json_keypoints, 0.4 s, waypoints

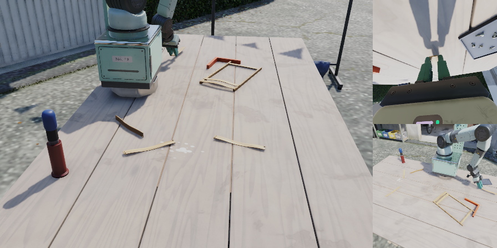R 106 387 35, 14 57 -81, -98 22 -1, 18. Camera 402 -1425 634, -11 87 -48, 99 13 0
{"arm": {"points": [89.4, 317.9, 131.5, 124.5, 382.5, 34.8, 87.5, 390.8, 34.3]}}

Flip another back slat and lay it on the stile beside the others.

{"arm": {"points": [140.0, 321.4, 232.7, 162.9, 344.3, 116.0, 130.0, 346.4, 114.6]}}
